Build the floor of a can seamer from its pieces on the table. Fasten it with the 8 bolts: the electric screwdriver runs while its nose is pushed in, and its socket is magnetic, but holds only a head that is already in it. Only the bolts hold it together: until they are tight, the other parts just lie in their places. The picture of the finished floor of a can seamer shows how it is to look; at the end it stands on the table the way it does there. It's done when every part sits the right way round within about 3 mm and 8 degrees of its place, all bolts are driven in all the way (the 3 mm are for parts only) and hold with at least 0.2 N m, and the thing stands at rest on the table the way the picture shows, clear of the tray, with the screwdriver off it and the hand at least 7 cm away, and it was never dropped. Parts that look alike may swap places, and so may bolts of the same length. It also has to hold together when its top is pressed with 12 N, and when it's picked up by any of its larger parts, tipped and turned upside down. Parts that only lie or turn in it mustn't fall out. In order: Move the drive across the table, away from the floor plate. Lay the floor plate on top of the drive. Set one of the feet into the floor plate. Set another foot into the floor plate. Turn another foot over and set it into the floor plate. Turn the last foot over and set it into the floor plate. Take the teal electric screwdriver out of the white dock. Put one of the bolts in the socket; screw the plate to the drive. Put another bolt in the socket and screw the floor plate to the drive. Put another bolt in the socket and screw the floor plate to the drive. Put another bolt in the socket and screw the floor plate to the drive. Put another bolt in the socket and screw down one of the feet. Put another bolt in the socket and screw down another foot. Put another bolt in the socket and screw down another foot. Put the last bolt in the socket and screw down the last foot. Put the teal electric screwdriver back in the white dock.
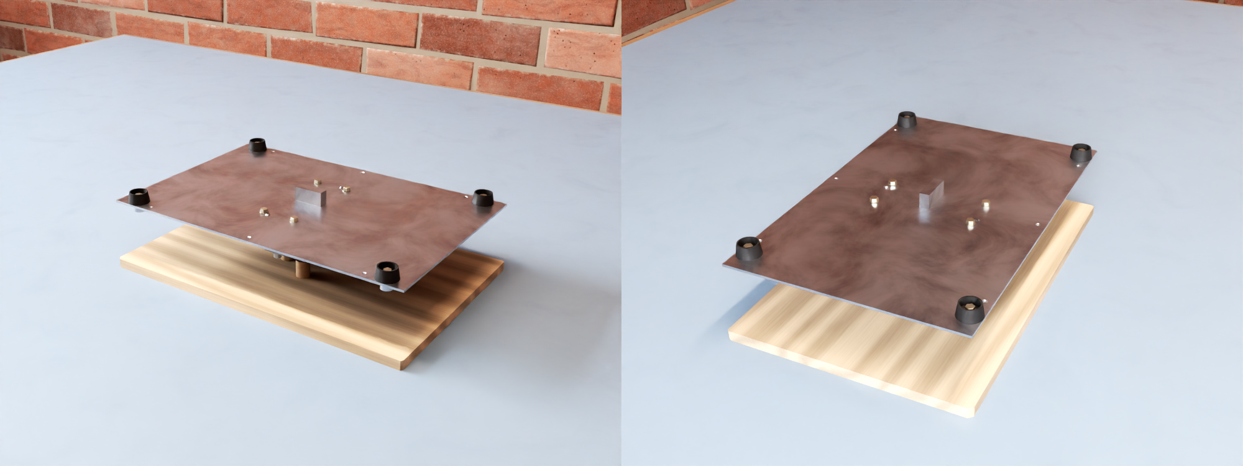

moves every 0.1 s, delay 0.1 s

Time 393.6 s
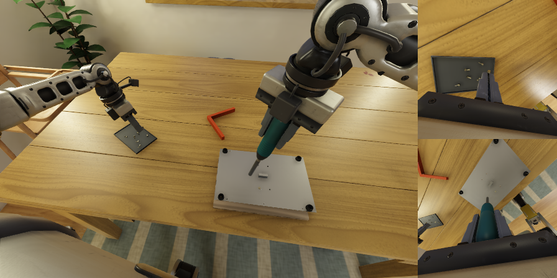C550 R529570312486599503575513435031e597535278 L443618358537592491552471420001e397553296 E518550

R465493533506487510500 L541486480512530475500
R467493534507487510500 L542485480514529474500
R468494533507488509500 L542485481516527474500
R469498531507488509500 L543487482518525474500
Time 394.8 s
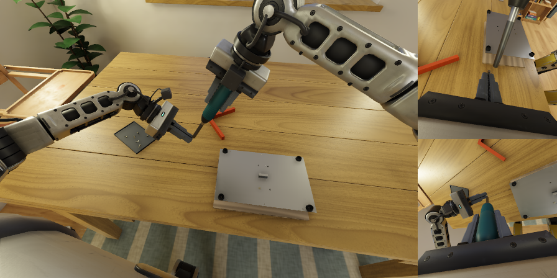C550 R504569335460591511585541468031e581539286 L487610342576562481476500403001e402564295 E518550

hold
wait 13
R501500501500499501500
R500502504503493500500
R498504507507485498500
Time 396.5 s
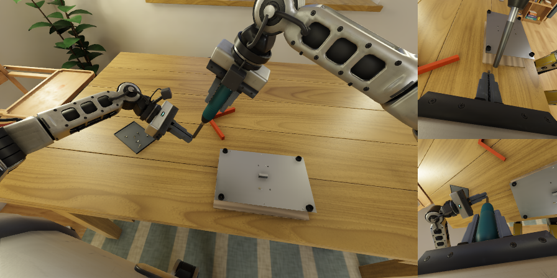C550 R504570336459591510585542469031e581539286 L487610342576562481476500403001e402564295 E518550

R497503506512473496500
R499500504516463496500
R500500500515467497500
R499502499511477497500
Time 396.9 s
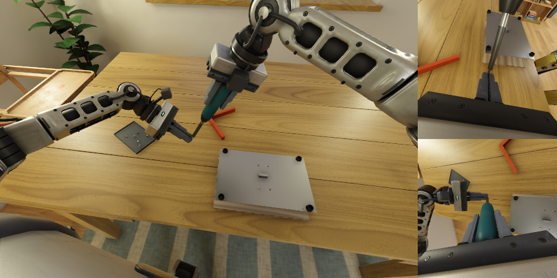C550 R503571338459591510590538521031e579539287 L487610342576562481476500403001e402564295 E518550

R498502500506488498500
hold
hold
R501499499
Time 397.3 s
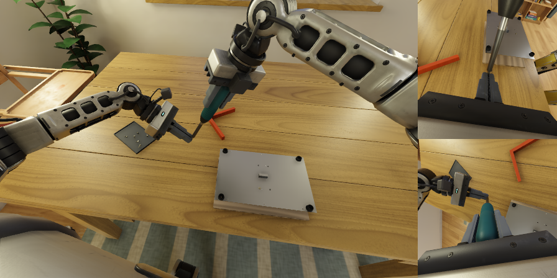C550 R503572338460591510588535532031e579539287 L487610342576562481476500403001e402564295 E518550

hold
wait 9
R499500500
R499500501
R499501501
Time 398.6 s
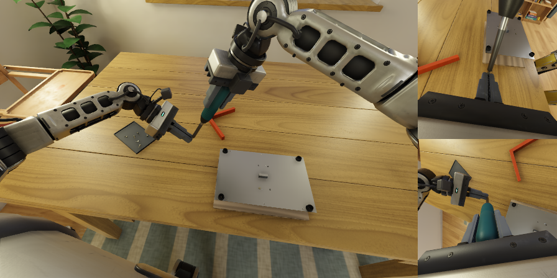C550 R503572338460591510588535532031e579539287 L487610342576562481476500403001e402564295 E518550

hold
R501501501497506501500
R502501501494513502500
R501501499493516502500
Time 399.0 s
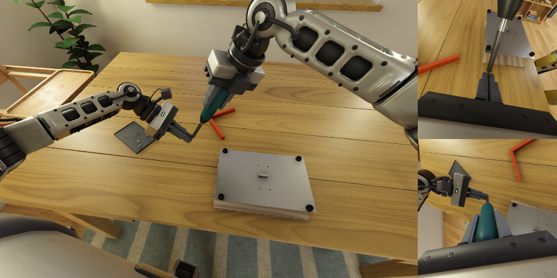C550 R503573338460591510589537525031e579539287 L486610342576562481476500403001e402564295 E518550

R500500498493517502500
R499499498493517502500
R498499501492517502500 L500499500
R498498502492516502500
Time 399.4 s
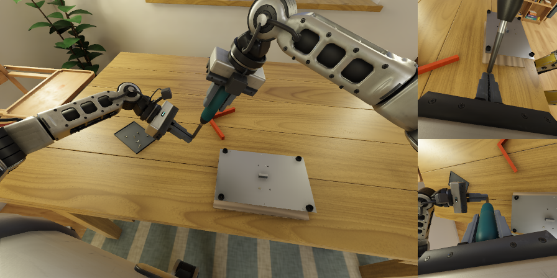C550 R503573338460591511591541498031e578540287 L487610342576562481476500403001e402564295 E518550

R499498502493516502500
R502499501493517503500
R503500500493517503500
R501500500493517502500
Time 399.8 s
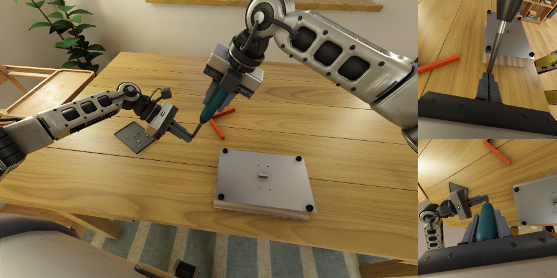C550 R503573338459591510586542470031e579540287 L487610342576562481476500403001e402564295 E518550

R500499499493518502500
R499499499489526503500
R499499499485536504500
R500499500482541505500
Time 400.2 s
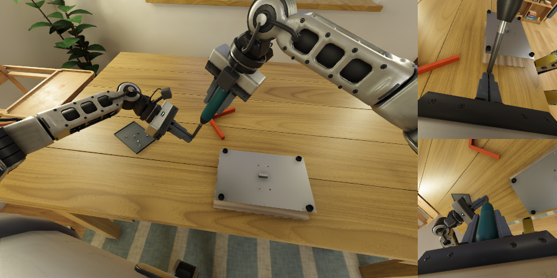C550 R503573338460591510568537437031e578540287 L486610342576562481476500403001e402564295 E518550

R500499499482542506500
R500499499482543506500
R499499500481543505500
R499499501485533504500
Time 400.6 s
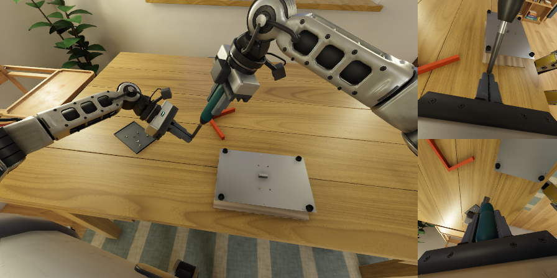C550 R503573337460591511513517402031e578541287 L486610342576562481476500403001e402564295 E518550

R500500500496511502500
R500499499503496500500
R501498500503494500500
R501498501
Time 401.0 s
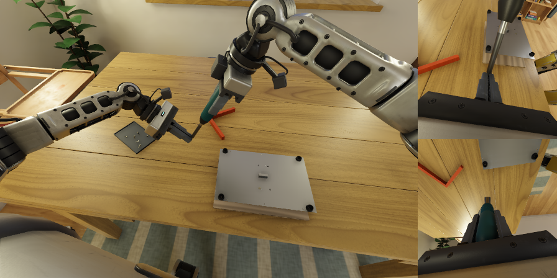C550 R503573337460591511498511401031e578541287 L486610342576562481476500403001e402564295 E518550

R501498501
hold
hold
hold
Re505485500
